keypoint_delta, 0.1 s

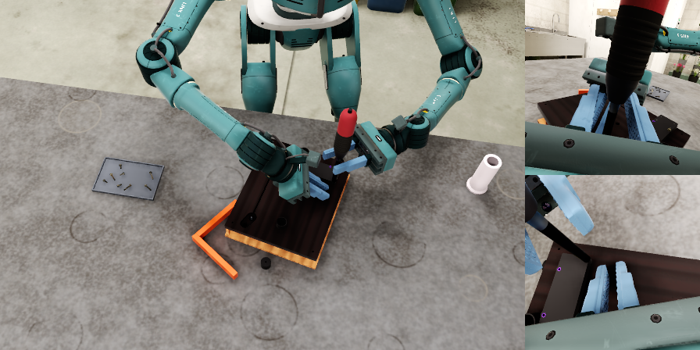R 136 1004 603, 69 72 0, 0 0 -100, 11. L 154 929 631, -90 -6 -43, -43 7 90, 34. Base. Camera 1830, 0 84 54, 100 0 0

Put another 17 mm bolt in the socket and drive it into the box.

R502509500496502502497502502 L500501499501500500500500500 B500500500
